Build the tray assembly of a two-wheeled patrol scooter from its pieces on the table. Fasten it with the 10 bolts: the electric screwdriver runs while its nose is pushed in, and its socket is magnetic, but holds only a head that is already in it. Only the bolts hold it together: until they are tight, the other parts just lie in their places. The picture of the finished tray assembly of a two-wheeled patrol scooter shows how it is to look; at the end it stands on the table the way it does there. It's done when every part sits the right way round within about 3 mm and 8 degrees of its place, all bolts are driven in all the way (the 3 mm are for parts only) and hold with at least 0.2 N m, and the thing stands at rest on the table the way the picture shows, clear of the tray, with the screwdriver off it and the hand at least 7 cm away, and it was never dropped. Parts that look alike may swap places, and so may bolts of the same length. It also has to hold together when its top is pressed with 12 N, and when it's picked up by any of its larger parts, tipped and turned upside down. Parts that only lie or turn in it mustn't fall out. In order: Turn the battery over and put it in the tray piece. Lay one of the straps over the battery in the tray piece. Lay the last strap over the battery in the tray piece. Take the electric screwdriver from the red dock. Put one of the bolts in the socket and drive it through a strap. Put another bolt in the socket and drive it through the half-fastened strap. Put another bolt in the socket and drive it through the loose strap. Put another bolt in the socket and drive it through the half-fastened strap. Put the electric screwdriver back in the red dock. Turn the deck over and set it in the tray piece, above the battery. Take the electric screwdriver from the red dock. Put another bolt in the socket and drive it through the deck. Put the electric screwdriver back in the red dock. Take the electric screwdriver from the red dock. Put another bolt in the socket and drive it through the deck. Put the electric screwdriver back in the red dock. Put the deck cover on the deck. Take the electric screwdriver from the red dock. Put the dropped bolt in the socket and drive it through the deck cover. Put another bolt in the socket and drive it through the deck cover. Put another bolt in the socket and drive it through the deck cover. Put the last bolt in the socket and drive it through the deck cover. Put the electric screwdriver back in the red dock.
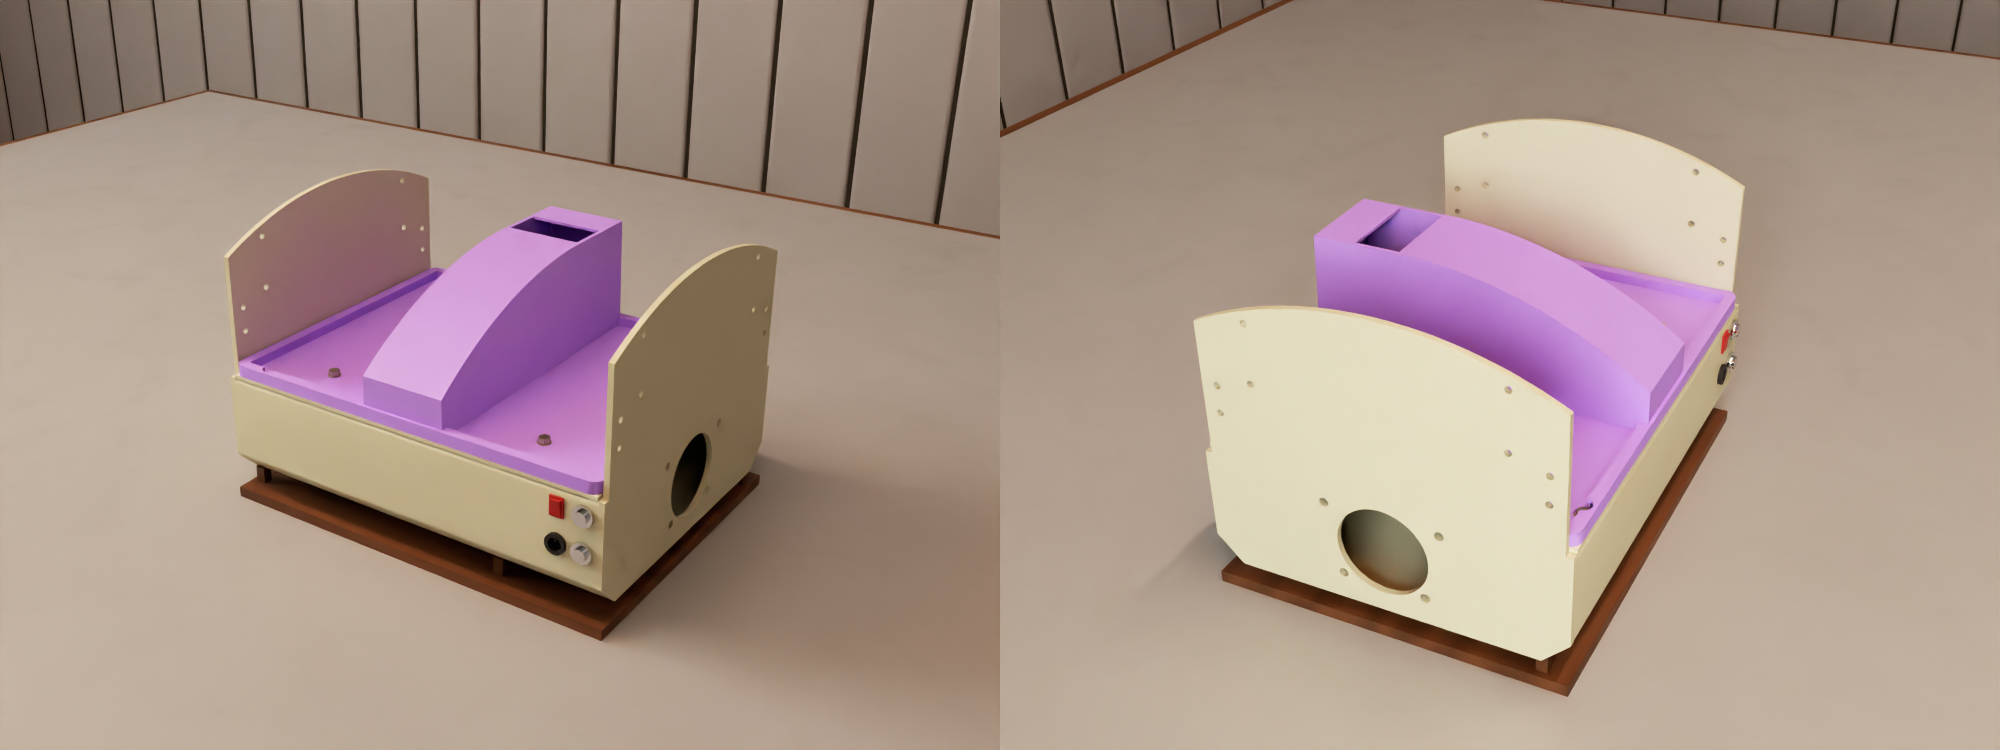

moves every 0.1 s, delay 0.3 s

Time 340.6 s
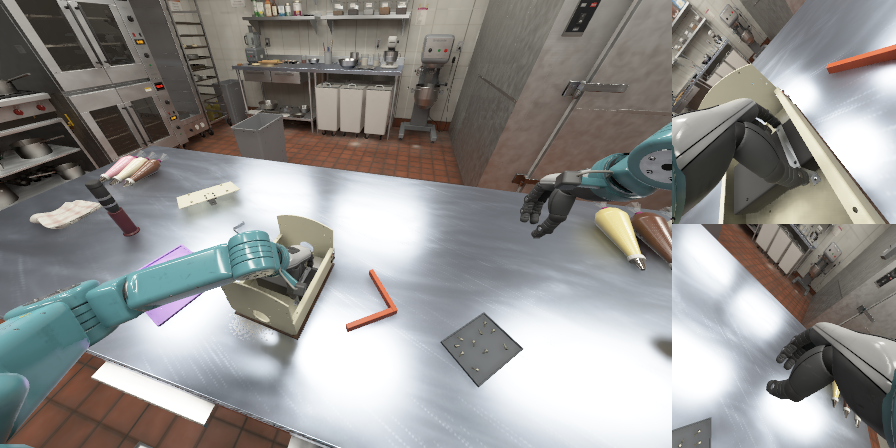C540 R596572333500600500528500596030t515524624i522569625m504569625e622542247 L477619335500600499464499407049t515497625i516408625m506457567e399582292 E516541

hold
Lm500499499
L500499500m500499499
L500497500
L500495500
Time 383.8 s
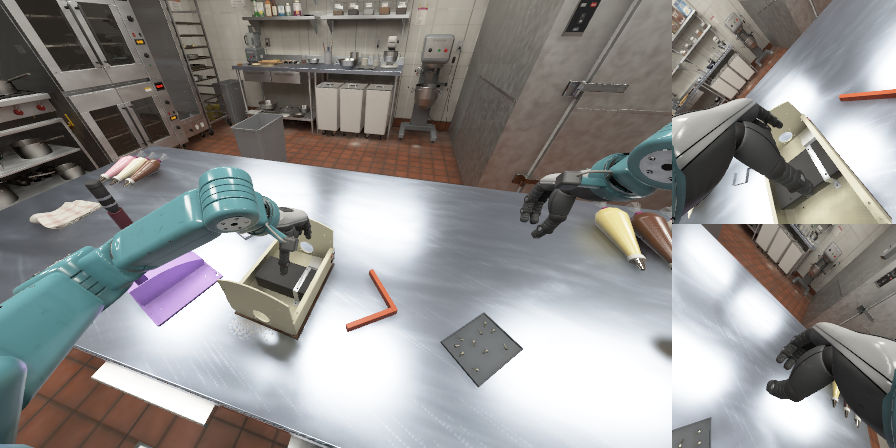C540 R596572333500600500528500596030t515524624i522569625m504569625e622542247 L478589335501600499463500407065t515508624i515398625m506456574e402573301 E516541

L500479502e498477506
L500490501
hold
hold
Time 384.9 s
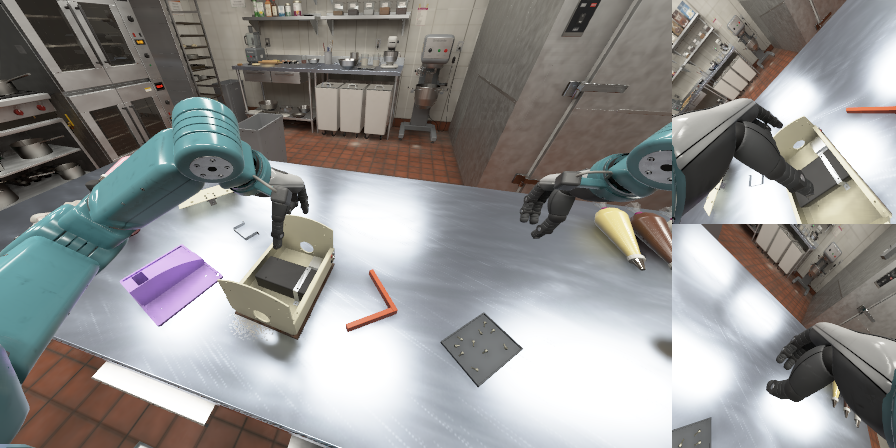C540 R596572333500600500528500596030t515524624i522569625m504569625e622542247 L478572335501600499463500407065t515508624i515398625m506456574e404559308 E516541

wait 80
B500505500
B500515500
B500528500
B500541500
B500551500
B499557500
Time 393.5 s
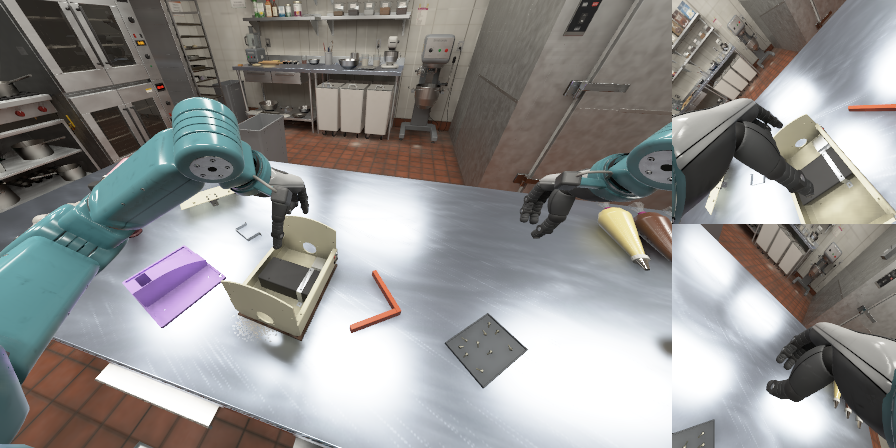C540 R596572334500600500528500596030t515524624i522569625m504569625e623542246 L478572335501600499463500407065t515508624i515398625m506456574e405559308 E516541

B499560500
B500560500
B500556500
B500549500
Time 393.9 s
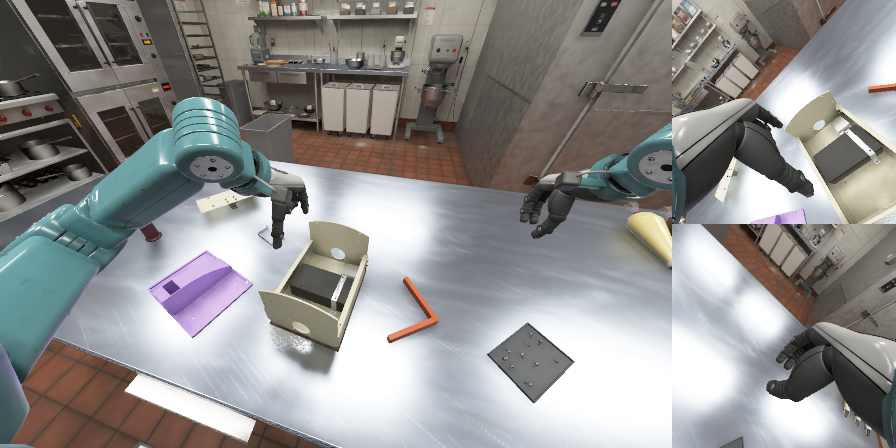C540 R596572333500600500528500596030t515524624i522569625m504569625e625542246 L478572335501600499463500407065t515508624i515398625m506456574e407559307 E516541

B500539500
B500527500
B500514500
hold
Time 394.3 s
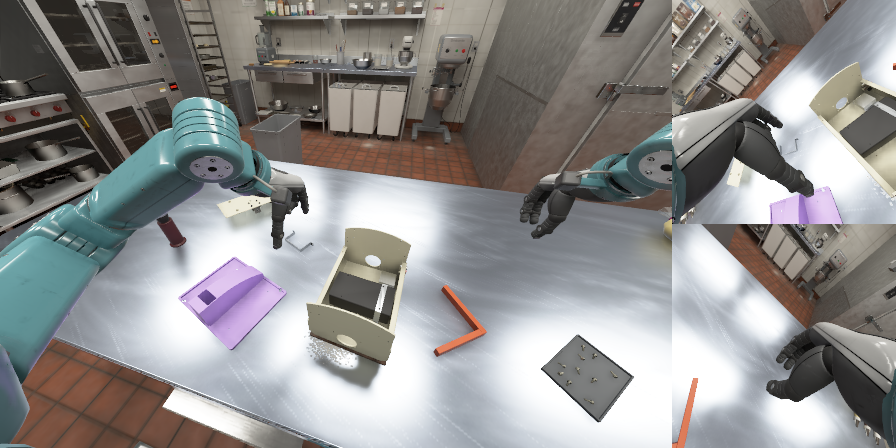C540 R596572333500600500528500596030t515524624i522569625m504569625e625542246 L478572335502600499463500407065t515508624i515398625m506456574e406559307 E516541

hold
hold
hold
hold
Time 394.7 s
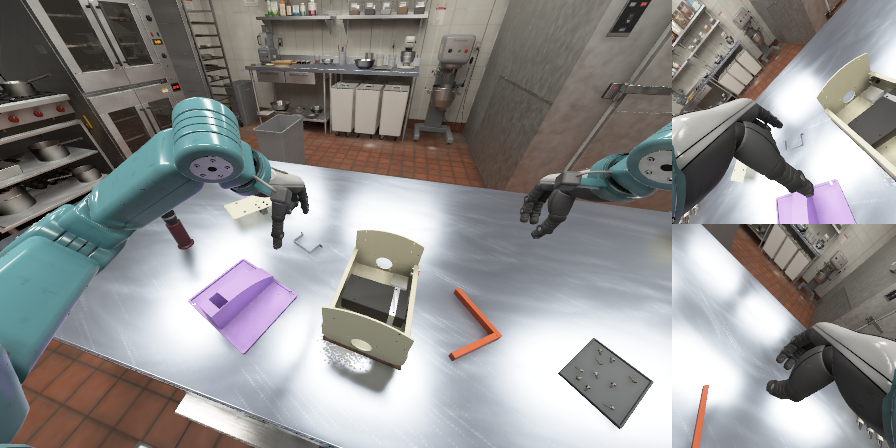C540 R596572333500600500528500596030t515524624i522569625m504569625e622542247 L478572335501600499463500407065t515508624i515398625m506456574e404559308 E516541

hold
hold
hold
hold
hold
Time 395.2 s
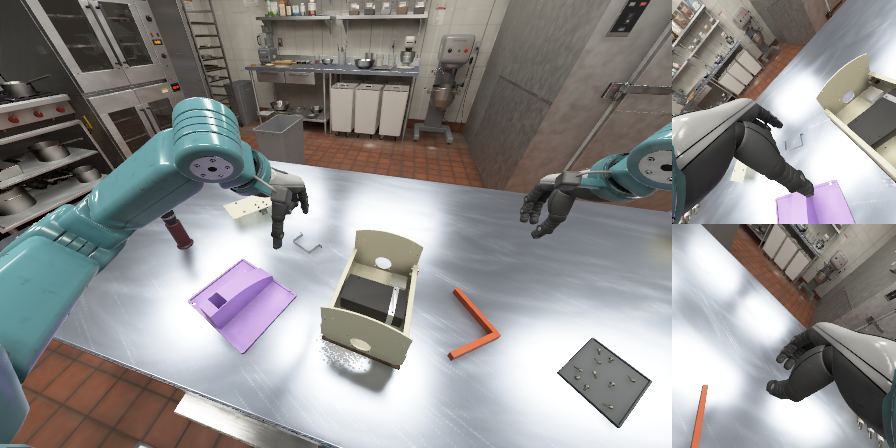C540 R596572333500600500528500596030t515524624i522569625m504569625e622542247 L478572335501600499463500407065t515508624i515398625m506456574e404559308 E516541

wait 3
Li501499500m500500506
Lt500502500i503498500m499496523
Lt500503499i505497499m498474543
Lt500503499i505497499m498450542
Lm499443525
Lm500468508
Lm500482500
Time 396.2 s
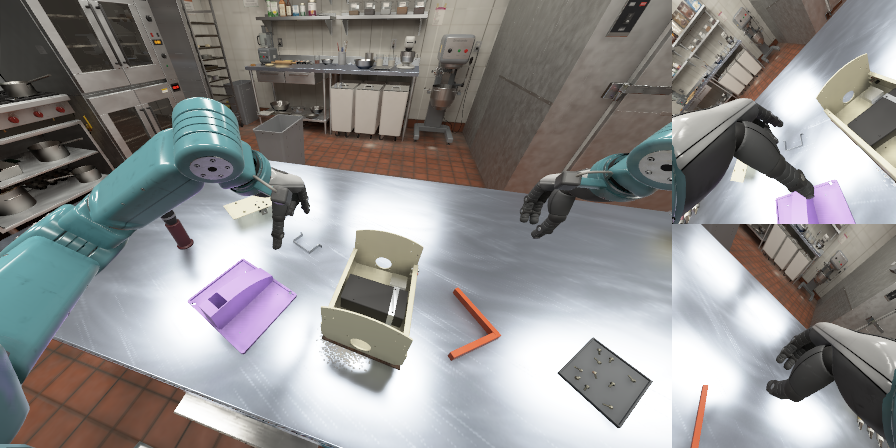C540 R596572333500600500528500596030t515524624i522569625m504569625e622542247 L478572335501600499463500407070t515510624i518397625m505451600e404559308 E516541

hold
hold
Lm500499500
hold
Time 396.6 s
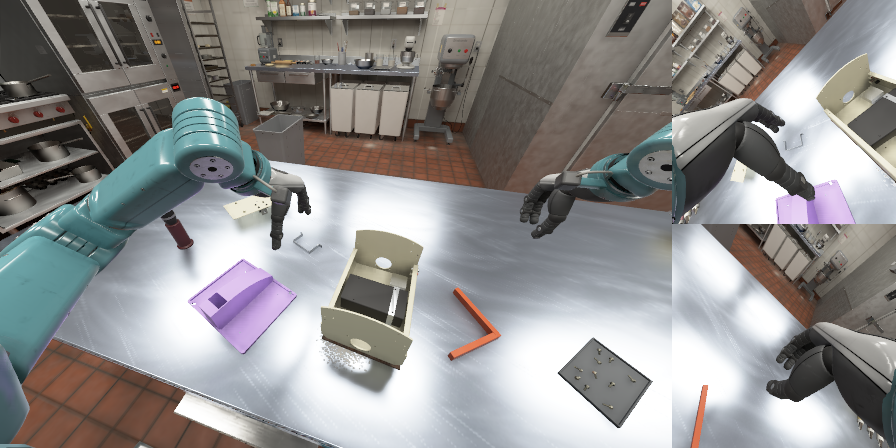C540 R596572333500600500528500596030t515524624i522569625m504569625e622542247 L478572335501600499463500407096t515512623i521398626m504398626e404559308 E516541

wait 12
L500502504500501500500
L499506513500502500500
L497512523500504500500
L495519534500506500500
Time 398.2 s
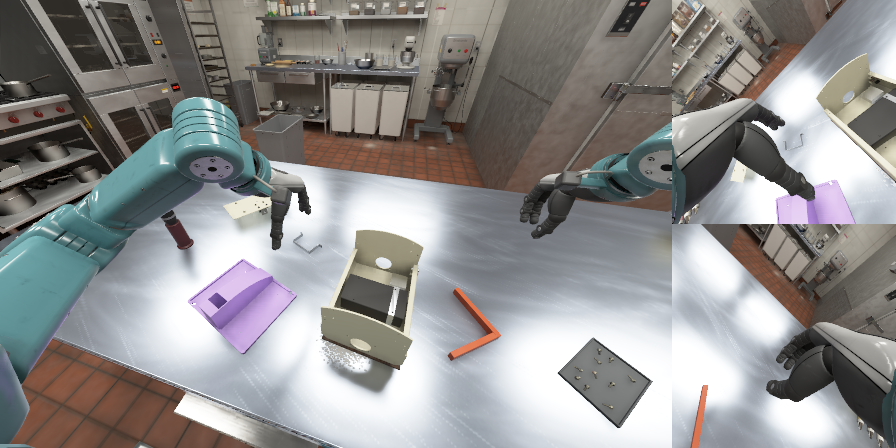C540 R596572333500600500528500596030t515524624i522569625m504569625e622542247 L478572335501600499463500407096t515512623i521398626m504394625e404559308 E516541

L494525540500507500500
L494529541501507500500
L494533539501508500500
L493537536501508500500
